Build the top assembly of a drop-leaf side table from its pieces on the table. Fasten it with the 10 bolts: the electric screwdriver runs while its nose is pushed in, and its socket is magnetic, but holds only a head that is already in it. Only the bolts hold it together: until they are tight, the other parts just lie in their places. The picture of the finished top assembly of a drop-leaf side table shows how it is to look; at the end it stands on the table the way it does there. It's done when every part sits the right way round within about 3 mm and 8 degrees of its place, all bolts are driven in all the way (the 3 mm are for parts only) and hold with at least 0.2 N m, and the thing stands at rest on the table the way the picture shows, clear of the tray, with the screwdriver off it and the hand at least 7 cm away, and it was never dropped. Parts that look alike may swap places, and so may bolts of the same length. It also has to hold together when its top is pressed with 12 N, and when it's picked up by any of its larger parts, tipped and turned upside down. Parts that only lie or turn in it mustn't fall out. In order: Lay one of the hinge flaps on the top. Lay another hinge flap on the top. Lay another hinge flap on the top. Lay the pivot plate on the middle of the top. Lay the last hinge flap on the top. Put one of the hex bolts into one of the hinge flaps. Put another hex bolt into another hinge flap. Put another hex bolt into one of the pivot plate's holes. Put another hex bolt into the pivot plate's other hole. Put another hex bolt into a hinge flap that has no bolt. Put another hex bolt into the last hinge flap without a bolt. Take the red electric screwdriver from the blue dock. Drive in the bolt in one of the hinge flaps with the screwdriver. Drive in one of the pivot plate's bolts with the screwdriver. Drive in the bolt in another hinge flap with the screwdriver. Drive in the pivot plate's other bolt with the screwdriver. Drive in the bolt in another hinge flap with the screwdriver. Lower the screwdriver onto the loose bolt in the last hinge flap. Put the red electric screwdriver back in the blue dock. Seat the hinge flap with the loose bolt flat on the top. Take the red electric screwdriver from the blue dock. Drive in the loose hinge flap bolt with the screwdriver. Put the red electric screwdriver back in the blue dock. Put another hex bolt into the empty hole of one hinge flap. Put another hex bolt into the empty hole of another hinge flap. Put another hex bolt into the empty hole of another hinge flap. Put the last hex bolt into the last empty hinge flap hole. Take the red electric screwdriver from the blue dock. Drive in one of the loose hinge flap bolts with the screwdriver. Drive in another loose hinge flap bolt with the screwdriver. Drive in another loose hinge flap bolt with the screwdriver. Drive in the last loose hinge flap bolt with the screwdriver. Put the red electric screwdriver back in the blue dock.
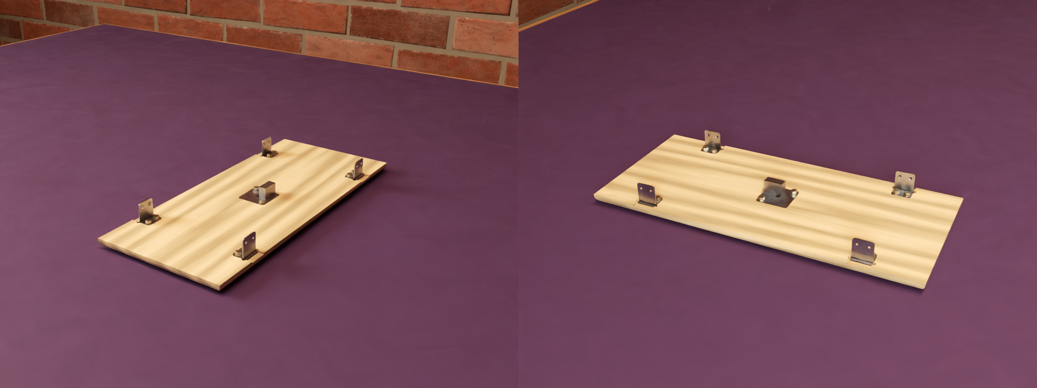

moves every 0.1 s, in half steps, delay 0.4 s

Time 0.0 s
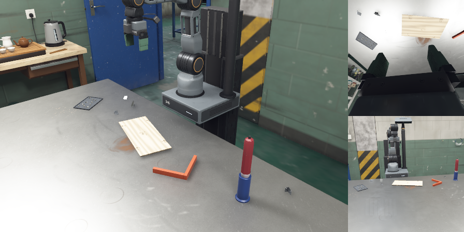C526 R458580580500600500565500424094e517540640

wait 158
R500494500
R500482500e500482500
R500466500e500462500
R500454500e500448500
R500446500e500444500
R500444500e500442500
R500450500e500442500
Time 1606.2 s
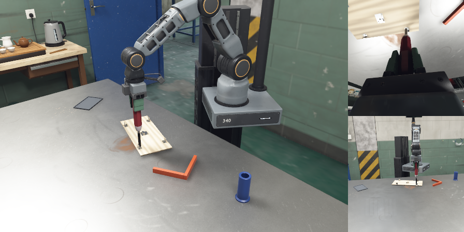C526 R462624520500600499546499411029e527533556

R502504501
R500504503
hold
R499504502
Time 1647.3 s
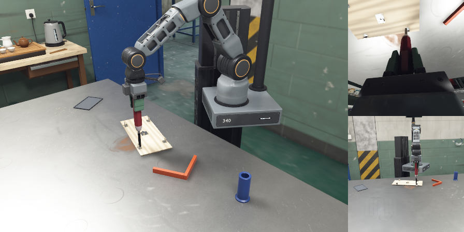C526 R463623520499600500546500411029e528532556

hold
hold
hold
hold
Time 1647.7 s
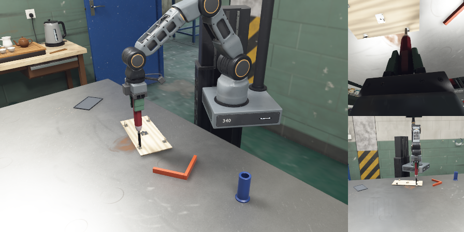C526 R463623520499600500546500411029e528532556

hold
hold
hold
hold
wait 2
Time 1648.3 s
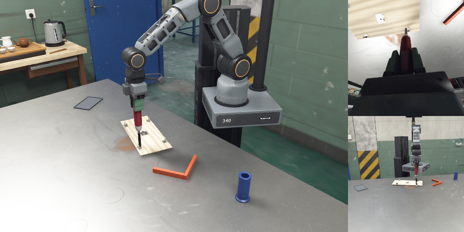C526 R463623521499600500546500411029e528532556

hold
hold
hold
hold
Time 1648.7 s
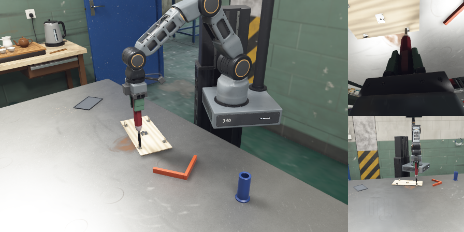C526 R463623521499600500546500411029e528532556

hold
hold
hold
hold
hold
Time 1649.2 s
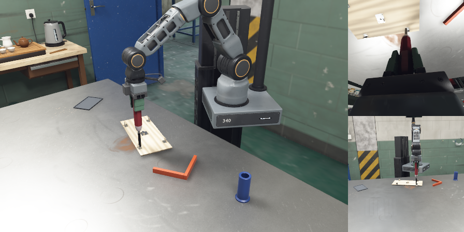C526 R463623521499600500546500411029e528532556

hold
hold
hold
hold
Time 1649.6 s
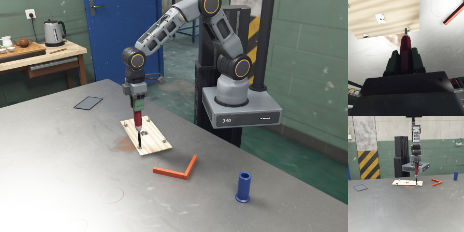C526 R463623521499600500546500411029e528532556

hold
hold
hold
hold
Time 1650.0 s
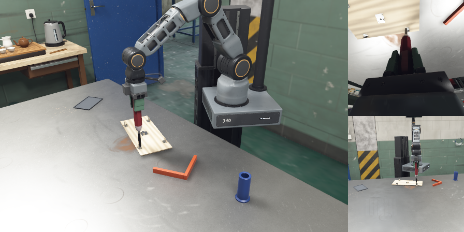C526 R463623521499600500546500411029e528532556

hold
hold
hold
hold
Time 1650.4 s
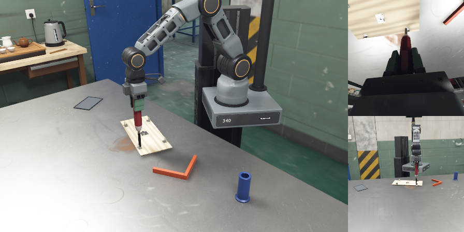C526 R463623521499600500546500411029e528532556

hold
hold
hold
hold
hold
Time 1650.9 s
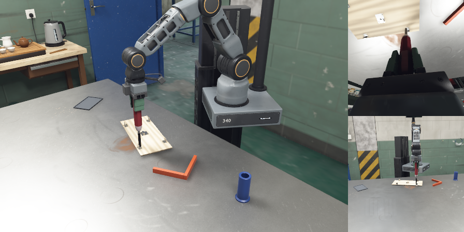C526 R463623521499600500546500411029e528532556

hold
hold
hold
hold
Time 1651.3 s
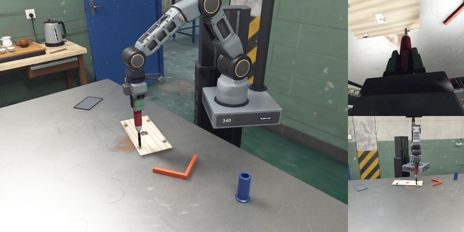C526 R463623521499600500546500411029e528532556

hold
hold
hold
hold
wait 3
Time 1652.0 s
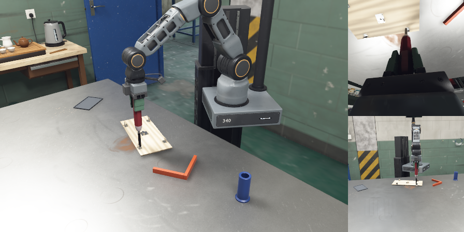C526 R463623521499600500546500411029e528532556

hold
R500500497
hold
R500500500
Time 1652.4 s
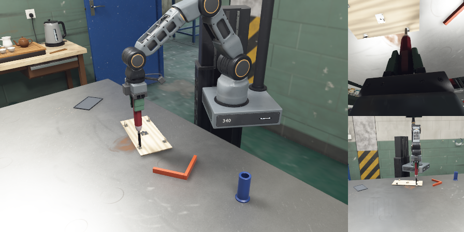C526 R463623521499600500546500411029e528532556

R502500501
hold
hold
R499500502
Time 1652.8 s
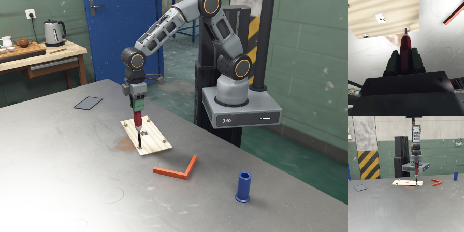C526 R463623520499600500546501411029e528532556

hold
R499500502
R497500500
R498500499
hold
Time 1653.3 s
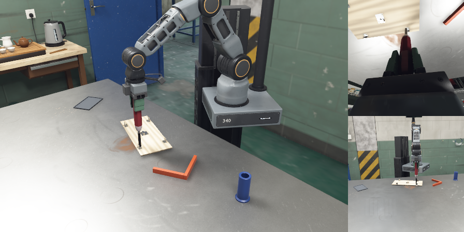C526 R463623520499600500546500411029e528532556

R501502498
hold
hold
R500504500
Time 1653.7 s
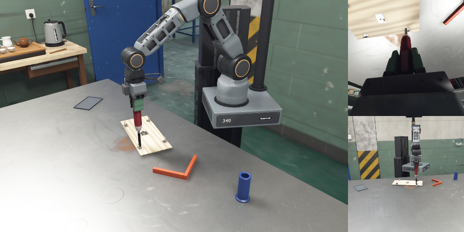C526 R462623520500600500546500411029e527532556

hold
hold
hold
hold
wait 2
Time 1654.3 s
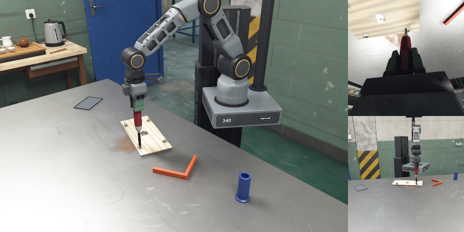C526 R462624520500600500546500411029e528532556

hold
hold
hold
hold
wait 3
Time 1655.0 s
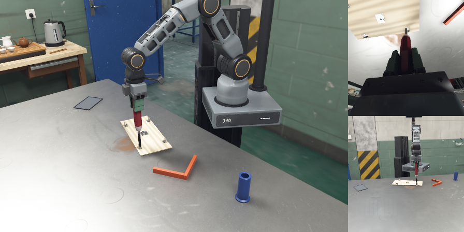C526 R462624520500600500546500411029e528532556

hold
hold
R500502500
R500504500
R500506500
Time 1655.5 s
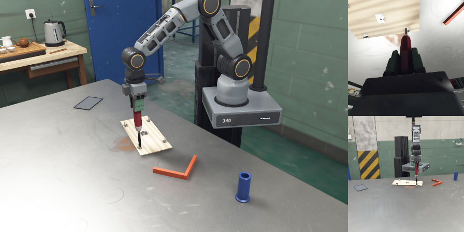C526 R462624520500600500546500411029e528532556

R500510500
R499512502
R500514500
R500514500
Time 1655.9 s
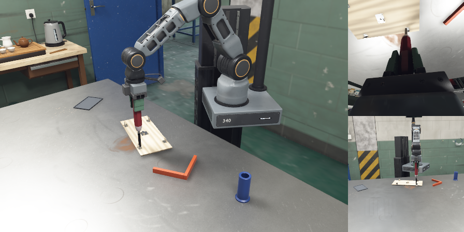C526 R462624520500600500546500411029e527532556

R500516500
hold
R498518499
hold
